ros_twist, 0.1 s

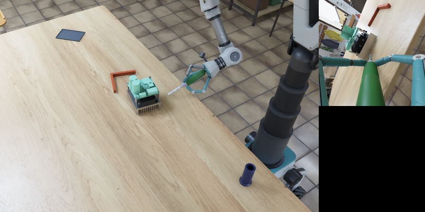R 358 -349 44, 90 -18 -41, -40 9 -91, 21, tips 0 -18 165, 14 6 165, -16 7 166. Base. Camera 1096 591 1141, -38 -58 -72, -84 54 1

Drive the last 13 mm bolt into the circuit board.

twist: {linear: {x: 0.060, y: -0.048, z: -0.021}, angular: {x: -0.05, y: 0.07, z: 0.45}}
gripper: {position: 0.006}
thumb: {thumb_x: 0.000, thumb_y: 0.000, thumb_z: 0.000}
index: {index_x: 0.000, index_y: 0.000, index_z: 0.000}
middle: {middle_x: 0.000, middle_y: 0.000, middle_z: 0.000}
cmd_vel: {linear: {x: 0.000, y: 0.000}, angular: {z: 0.00}}
